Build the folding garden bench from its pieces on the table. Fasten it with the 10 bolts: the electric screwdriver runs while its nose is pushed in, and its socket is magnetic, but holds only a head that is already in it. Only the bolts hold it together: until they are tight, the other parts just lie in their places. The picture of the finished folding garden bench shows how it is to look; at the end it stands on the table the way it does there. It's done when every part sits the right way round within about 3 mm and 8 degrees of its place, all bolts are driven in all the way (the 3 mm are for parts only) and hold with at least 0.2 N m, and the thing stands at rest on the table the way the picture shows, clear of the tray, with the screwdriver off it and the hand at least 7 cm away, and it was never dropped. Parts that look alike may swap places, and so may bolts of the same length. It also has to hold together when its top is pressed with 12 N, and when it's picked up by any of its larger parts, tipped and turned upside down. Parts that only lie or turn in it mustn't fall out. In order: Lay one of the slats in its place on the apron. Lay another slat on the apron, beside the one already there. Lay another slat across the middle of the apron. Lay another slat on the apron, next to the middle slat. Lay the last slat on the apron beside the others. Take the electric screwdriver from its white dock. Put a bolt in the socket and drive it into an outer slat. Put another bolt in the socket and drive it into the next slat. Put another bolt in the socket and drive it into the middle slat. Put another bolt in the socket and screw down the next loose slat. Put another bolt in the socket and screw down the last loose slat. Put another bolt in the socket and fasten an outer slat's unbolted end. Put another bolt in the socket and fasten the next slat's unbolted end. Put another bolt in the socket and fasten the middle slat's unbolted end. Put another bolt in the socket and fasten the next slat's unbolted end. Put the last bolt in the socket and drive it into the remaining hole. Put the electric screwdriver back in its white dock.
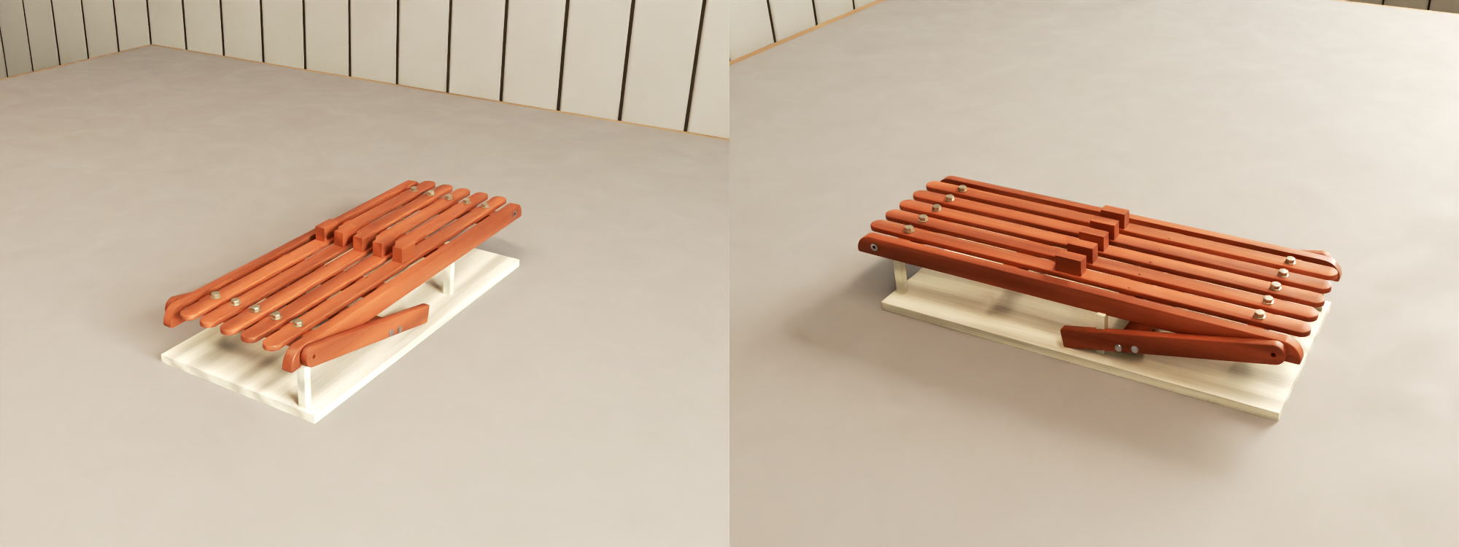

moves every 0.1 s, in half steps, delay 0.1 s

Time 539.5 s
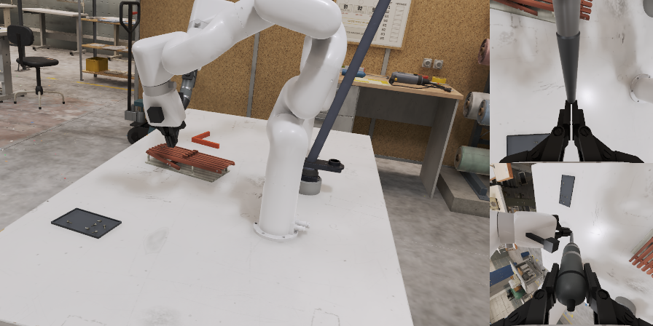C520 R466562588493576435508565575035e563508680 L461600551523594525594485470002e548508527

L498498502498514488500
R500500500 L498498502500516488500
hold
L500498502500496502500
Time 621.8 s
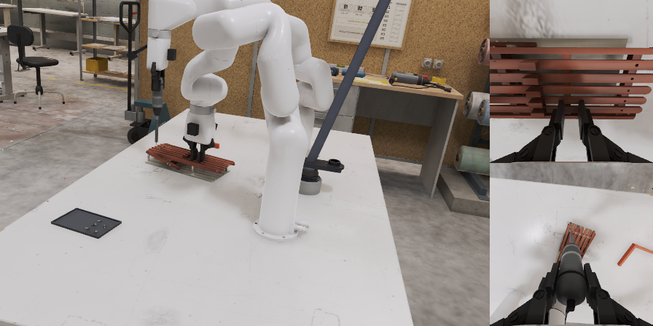C520 R436579632501600498511502599035e537519665 L475633615500600501590501457020e510514534

hold
hold
hold
hold
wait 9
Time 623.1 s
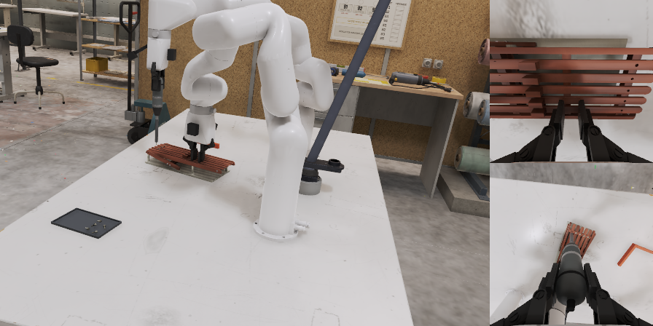C520 R436579632501600498511502599035e537519665 L475633615500600501590501457020e510514534

R500504500
R498514500
R500520500
R500518500
R500512500
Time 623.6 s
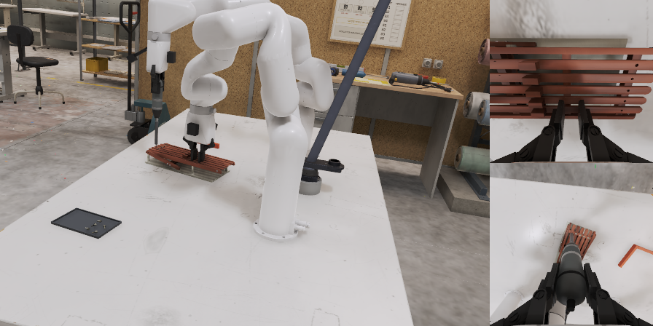C520 R435582633501600498511501599035e537519665 L475633615500600501590501457020e510514534

R500508500
R500504500
R500502500
R500504500
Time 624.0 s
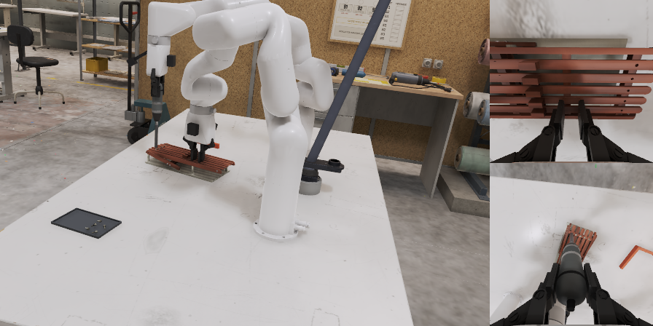C520 R435584632501600498511502599035e537519665 L475633615500600501590501457020e510514534

R500504500
R500500500
hold
hold
hold
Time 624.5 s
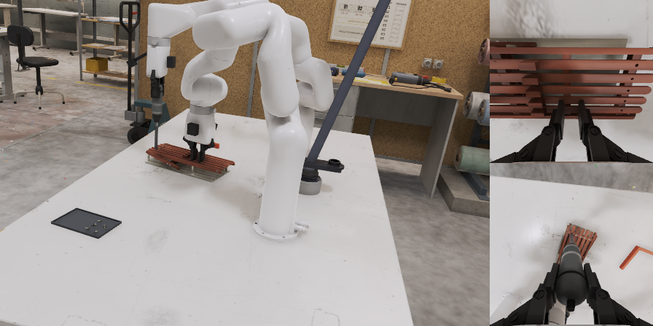C520 R435585633501600498511502599035e537519665 L475633615500600501590501457020e510514534

hold
R500498500
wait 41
R500500500
R500502500
R500504500
hold
hold
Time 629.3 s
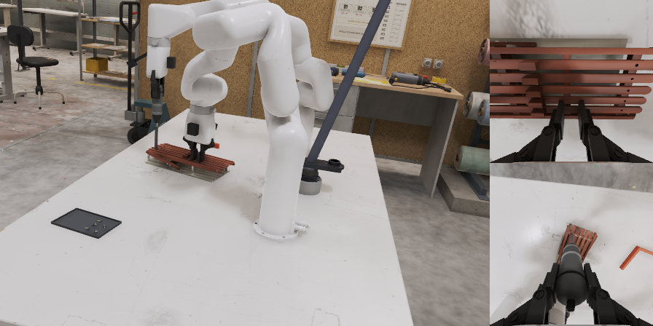C520 R435585633501600498511501599035e537519665 L475633615500600501590501457020e510514534

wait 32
R500502500
R500506500
R500510500
R500512500
R500510500
R500510500
